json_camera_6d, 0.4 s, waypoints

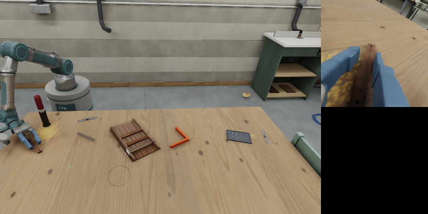R -727 222 1182, 69 69 -21, -62 42 -66, 34. Base. Camera 1654, 3 -82 -56
{"arm": {"position": [-0.727, 0.222, 1.182], "rotation": [0.366, -0.590, -0.720, -0.621, 0.421, -0.661], "gripper": 0.034}, "base": [0.000, 0.000, 0.000]}

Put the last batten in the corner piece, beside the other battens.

{"arm": {"position": [-0.727, 0.221, 1.181], "rotation": [0.368, -0.587, -0.721, -0.621, 0.422, -0.661], "gripper": 0.025}, "base": [0.000, 0.000, 0.000]}
